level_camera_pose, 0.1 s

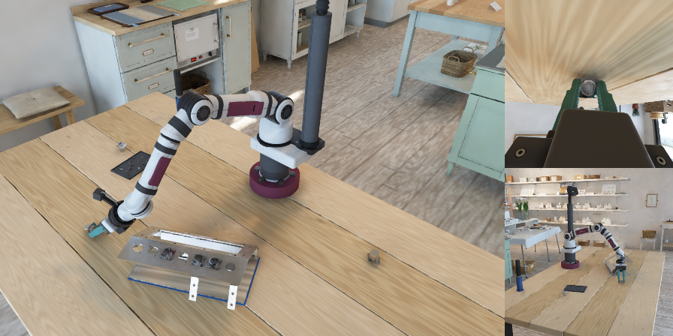R -455 830 832, -68 67 30, -41 -1 -91, 24. Camera 850, 0 59 81, 100 0 0
R386707458432567530459499409024

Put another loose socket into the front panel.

R386707458432567530459499409014
